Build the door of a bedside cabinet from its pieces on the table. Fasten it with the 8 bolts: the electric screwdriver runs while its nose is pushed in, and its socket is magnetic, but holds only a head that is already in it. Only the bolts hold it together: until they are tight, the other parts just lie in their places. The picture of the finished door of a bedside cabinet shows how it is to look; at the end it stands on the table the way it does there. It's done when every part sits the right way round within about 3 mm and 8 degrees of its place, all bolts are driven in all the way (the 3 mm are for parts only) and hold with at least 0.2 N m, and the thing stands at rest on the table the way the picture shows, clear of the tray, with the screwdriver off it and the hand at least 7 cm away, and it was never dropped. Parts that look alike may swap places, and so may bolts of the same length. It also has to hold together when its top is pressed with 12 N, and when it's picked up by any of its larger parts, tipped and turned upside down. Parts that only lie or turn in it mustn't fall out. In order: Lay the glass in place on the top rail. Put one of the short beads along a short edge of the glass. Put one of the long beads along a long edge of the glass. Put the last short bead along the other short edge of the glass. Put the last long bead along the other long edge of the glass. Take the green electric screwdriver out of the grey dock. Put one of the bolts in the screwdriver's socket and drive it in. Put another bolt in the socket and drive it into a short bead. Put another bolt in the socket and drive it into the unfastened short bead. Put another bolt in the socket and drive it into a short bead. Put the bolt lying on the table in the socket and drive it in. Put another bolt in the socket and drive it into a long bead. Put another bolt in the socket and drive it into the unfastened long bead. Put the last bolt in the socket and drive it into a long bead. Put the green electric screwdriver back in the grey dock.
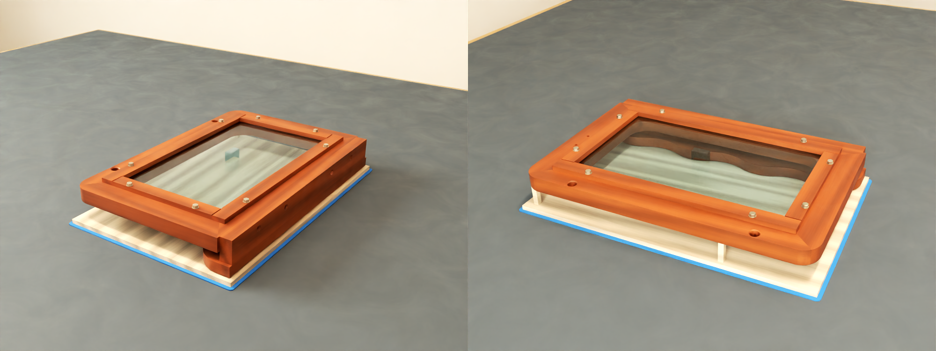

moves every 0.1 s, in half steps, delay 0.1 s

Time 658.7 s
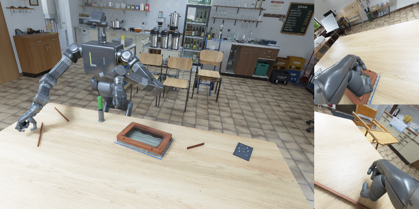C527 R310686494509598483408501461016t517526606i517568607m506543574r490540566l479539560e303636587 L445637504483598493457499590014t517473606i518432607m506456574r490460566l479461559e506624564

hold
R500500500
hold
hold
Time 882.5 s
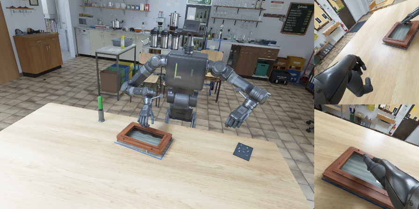C527 R500672514530595487459500409000t564596579i523581605m505584611r487578605l468568591e455650606 L610638469490599514578499562013t517473606i518433607m507456574r490460566l479461559e679614534

Re597560525
Re605556519
Re611550514
Re616542508
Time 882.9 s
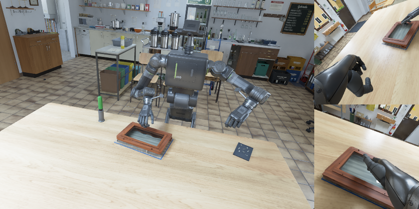C527 R500672514530595487459501409000t564596579i523581605m505584611r487578605l468568591e475661610 L610637469490599514578499562013t517473606i518433607m507456574r490460566l479461559e679614534

Re612534502
Re580520500
hold
hold
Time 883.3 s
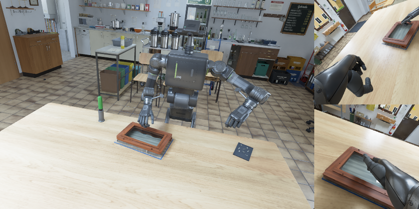C527 R501672514530595487459500409000t564596579i523581605m505584611r487578605l468568591e490665611 L611638469490599514578499562013t517473606i518433607m507456574r490460566l479461559e679614534

hold
hold
hold
hold
hold
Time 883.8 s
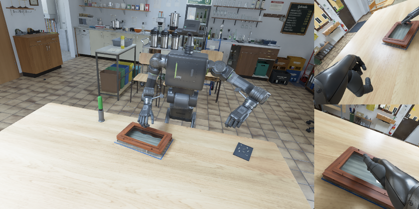C527 R501672514529595487459500409000t564596579i523581605m505584611r487578605l468568591e490665611 L611638469490599514578499562013t517473606i518433607m507456574r490460566l479461559e679614534

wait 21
R496498500
R486488503496500496500
R471476508492500493500
R451462515489502487500
R434450522485502483500
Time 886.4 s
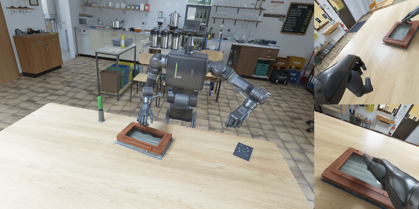C527 R498670515532593484459499409000t564596579i523581605m505584611r487578605l468568591e487664613 L611638469490599514578499562013t517473606i518433607m507456574r490460566l479461559e679614534

R424440529483502479500
R418430532479502479500
R413426534480504477500e467482536
R410424532478504474500
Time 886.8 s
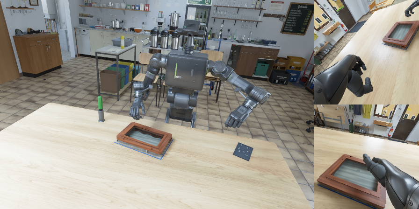C527 R484658520544586473457494410000t564596579i523581605m505584611r487578605l468568591e480661621 L610637469490599514578499562013t517473606i518433607m507456574r490460566l479461559e679614534

R412428528478502474500
R412430524478502476500
R410432526478502476500
R410432528478504474500e476490496
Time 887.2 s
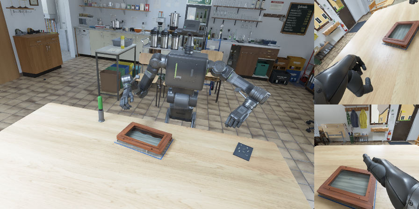C527 R467643525556573460454488412000t564596579i523581605m505584611r487578605l468568591e474658624 L610637469490599514578499562013t517473606i518433607m507456574r490460566l479461559e679614534

R404436529478504474500
R400444531478504474500
R395458533476502474500
R391466535476502472500
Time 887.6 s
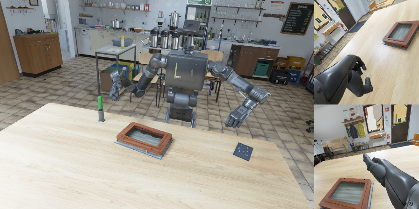C527 R449631530565556449449483416000t564596579i523581605m505584611r487578605l468568591e469656622 L610637469490599514578499562013t517473606i518433607m507456574r490460566l479461559e679614534

R391478537476502472500e480496475
R393486537476504474500
R393494535476504474500
R391500535476504474500
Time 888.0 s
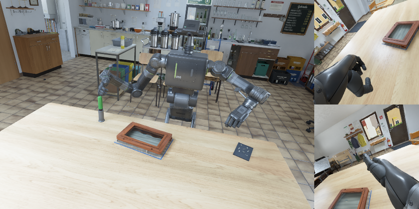C527 R426626538573531439443478421000t564596579i523581605m505584611r487578605l468568591e465655617 L610637469490599514578499562013t517473606i518433607m507456574r490460566l479461559e679614534

R389502534476504474500
R387504534478504476500
R394522529479502479500
R408546526481502479500
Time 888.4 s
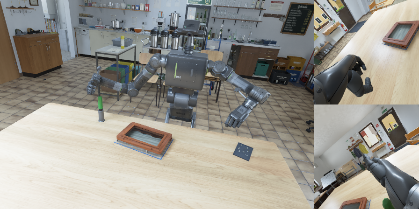C527 R405627544575509435438475425000t564596579i523581605m505584611r487578605l468568591e456650612 L610637469490599514578499562013t517473606i518433607m507456574r490460566l479461559e679614534

R443576516487502485500
R485594507492502493500
R534590498
R573570493498500502500
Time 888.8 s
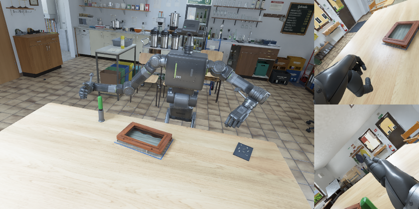C527 R400642546575499434436474428000t564596579i523581605m505584611r487578605l468568591e455650608 L610637469490599514578499562013t517473606i518433607m507456574r490460566l479461559e679614534

R593544494498500504500
R595524494
R582514498498500502500
R566510497
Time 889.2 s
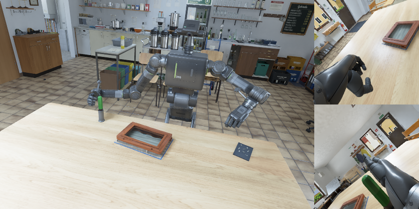C527 R415648546575500434436472428000t564596579i523581605m505584611r487578605l468568591e471659610 L610637469490599514578499562013t517473606i518433607m507456574r490460566l479461559e679614534

R548510497
R534508498
R520506499
hold
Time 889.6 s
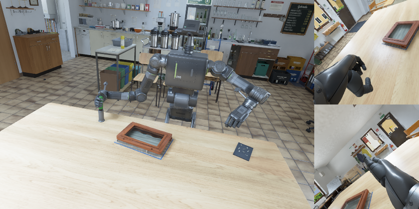C527 R424650545575499433436472429000t564596579i523581605m505584611r487578605l468568591e478662611 L610637469490599514578499562013t517473606i518433607m507456574r490460566l479461559e679614534

hold
hold
hold
Ri500499500
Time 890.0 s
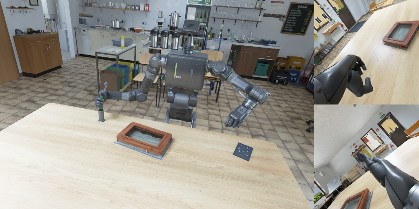C527 R425650546575500434437472428000t564596579i522581605m505584611r487578605l468568591e478662611 L610637469490599514578499562013t517473606i518433607m507456574r490460566l479461559e679614534

R504500498
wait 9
Ri499499499
hold
hold
hold
Ri500500501
hold
hold
Ri501499500m500496499r500496499l501497499
R506502496i501500500m500486492r500486492l502490493
R508504495m500483490r500484490l502488492
Rm500478480r501480480l501485483
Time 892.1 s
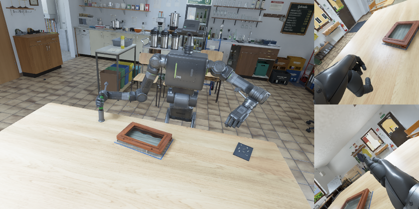C527 R425650545575500434437471428000t564596579i523581605m505572604r487566599l470559585e479662611 L610637469490599514578499562013t517473606i518433607m507456574r490460566l479461559e679614534

Ri499494496m500496497r500496497l500498498
R504504496t499501500i499493495m501498498r500498498l499499499
Rt498502500i499493496m501498497r499498498l499499498
Rt496502500i500494497m501497497r500497497l500498498
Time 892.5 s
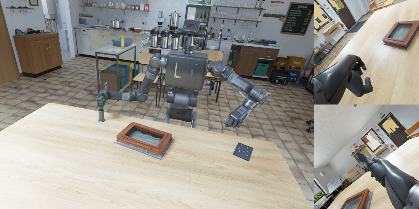C527 R425650545575500434437471428000t563596579i523575600m505563596r488558591l470554581e479662611 L610637469490599514578499562013t517473606i518433607m507456574r490460566l479461559e679614534

Rt495502499i500494497m500496496r500497497l500498498
Rt497501500i500494496m500497496r500498497l500498498
Rt496501499i500495496
Rt496502499m500498497
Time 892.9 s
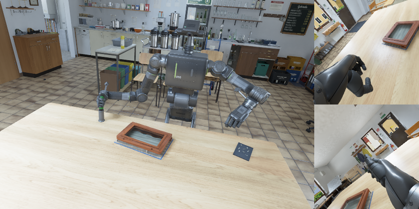C527 R425650545575500434437471428000t559598579i523568596m505558590r488555586l470553580e479662611 L610637469490599514578499562013t517473606i518433607m507456574r490460566l479461559e679614534

Ri500497498m500498497r500498497
Rt497501499i500497498m500498497
Ri500497498m500498497
Ri499497498m500498497r500498497
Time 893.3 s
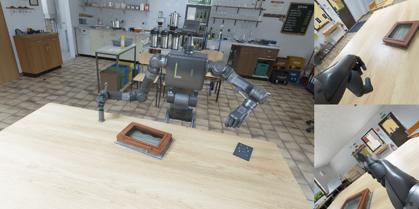C527 R425650545575500434437471428000t554600578i523565593m505556587r488553583l470552579e479662611 L610637469490599514578499562013t517473606i518433607m507456574r490460566l479461559e679614534

Ri499497497m500498497
Rm500498497r500499497
R500504498502502496500i500497497m500498497r500499497l500499498
R498502498502502494500i500497497m500499497
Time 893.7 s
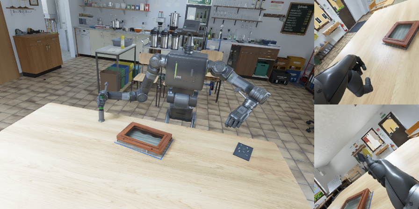C527 R425650545575500434437471428000t554600577i522562590m505554583r488551581l470552579e479662611 L610637469490599514578499562013t517473606i518433607m507456574r490460566l479461559e679614534

Rm500499497r500499497
R500502498502500494500i500498497m500499497
R500502498502500494500i500498497m500499497r500499497
R498502498502502494500i500498497m500499497
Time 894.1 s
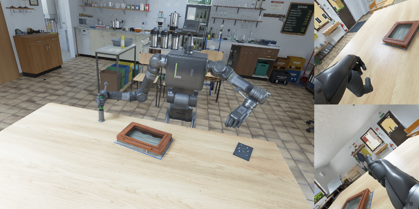C527 R425650545575499434436474428000t554600577i522559586m505552581r488550579l470552579e478662611 L610637469490599514578499562013t517473606i518433607m507456574r490460566l479461559e679614534

R498502496502502494500i500498497m500499497
R498502496502500494500i500498497m500499497r500499497
R500500496502500494500m500499497l500499499
R500500498500500494500i500498497m500499497
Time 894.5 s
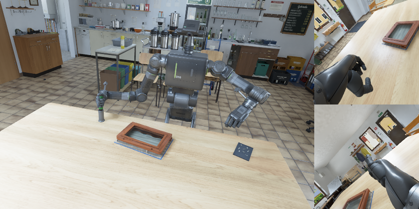C527 R424650544575497434435476428000t554600577i522557583m505551580r488549578l470551578e478662611 L610637469490599514578499562013t517473606i518433607m507456574r490460566l479461559e679614534

R500500498500500494500m500499497r500499497
R498498496502500494500i500498497m500499497
R498496496503500492500m500499497
R496492494503500492500i500499497r500499497l500499499
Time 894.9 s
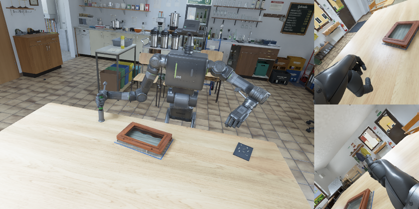C527 R424649544575496434435479427000t554600577i522555582m505550579r488548577l470551578e478662611 L610637469490599514578499562013t517473606i518433607m507456574r490460566l479461559e679614534

R496486494503500490500i500499497m500499496
R497482492503500492500i500499497
R496480494503500492500i500499497r500499497
R496480496502500494500i500499497m500499496l501499499
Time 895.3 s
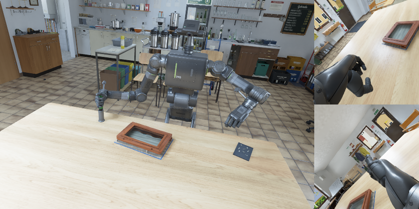C527 R423647543575493434434484427000t554600577i522554581m505549578r488547577l470550578e477662611 L610637469490599514578499562013t517473606i518433607m507456574r490460566l479461559e679614534

R498478496i500499497
R498480498i500499497r500499497
R498480498i500499497l500499499
R500480498i500499497m500500496
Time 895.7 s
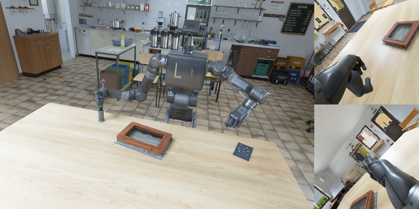C527 R422643542575492434433485427000t554600577i522553580m505547577r488545576l471549577e477661611 L610637469490599514578499562013t517473606i518433607m507456574r490460566l479461559e679614534

R500480498i500499497r500499497
R500478498i500499497m500500496l500499498
R498472500i500499497m500500496
R500460500m500500496r500500497
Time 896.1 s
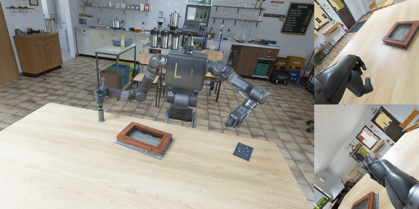C527 R422639542574492434433485427000t554600578i522552579m505547577r488544575l471548576e476661612 L610637469490599514578499562013t517473606i518433607m507456574r490460566l479461559e679614534

R502450502i500499497m500500496l500499499
R502442500r500500497
R502440500m500500496
R500446498i500499497l500499498
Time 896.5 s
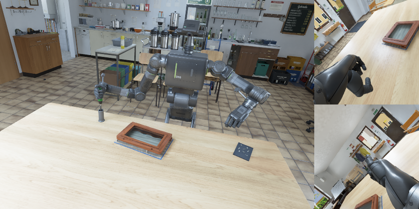C527 R422629543574492434433485427000t554600578i522551579m505546576r488544575l471547576e474660613 L610637469490599514578499562013t517473606i518433607m507456574r490460566l479461559e679614534

R500456498r500500497
R498470498m500500496
Ri500499496
Rr500500497
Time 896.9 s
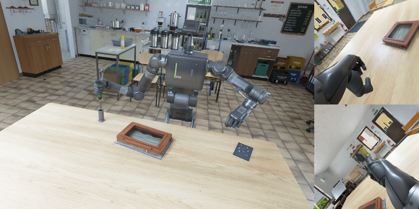C527 R422623542574492434433485427000t554600578i522550579m505545576r488544575l471546576e472659613 L610637469490599514578499562013t517473606i518433607m507456574r490460566l479461559e679614534

Rm500500495
hold
Ri500499496r500500496
hold
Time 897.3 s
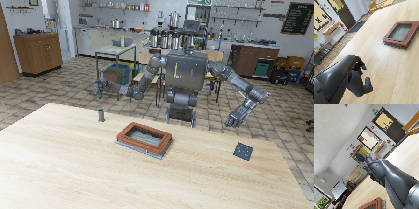C527 R422623542574492434433485427000t554600578i522550578m505545575r488543574l471546576e472659613 L610637469490599514578499562013t517473606i518433607m507456574r490460566l479461559e679614534

Rl500499498
Rr500500496
hold
Rm500500495
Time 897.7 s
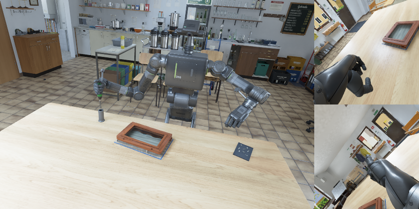C527 R422623542574492434433485427000t554600578i522549578m505544575r488542574l471545575e472659613 L610637469490599514578499562013t517473606i518433607m507456574r490460566l479461559e679614534

Rr500500496
hold
Ri500499496
Rl500499498
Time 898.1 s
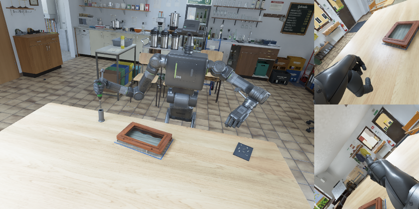C527 R422623542574492434433485427000t554600578i522549578m505544575r489542573l471545575e472659613 L610637469490599514578499562013t517473606i518433607m507456574r490460566l479461559e679614534

Rr500500496
hold
hold
hold
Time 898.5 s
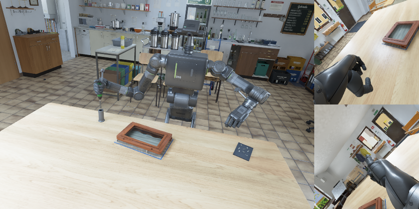C527 R422623542574492434433485427000t554600578i522548578m505543575r489541573l471544575e472659613 L610637469490599514578499562013t517473606i518433607m507456574r490460566l479461559e679614534

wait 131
R506488496502498502500 L506504500500506500500
R513474493 L514512505500518500500
R531464484502496502500 L523522510500528500500t500499500i499501500
R552470472502492500500 L527528512500536502500t500496499i500503499m500500498r500500498l500500498
R575482457500488500500 L531532512500540502500t501495499i501505499m500500497r500500497l500500497
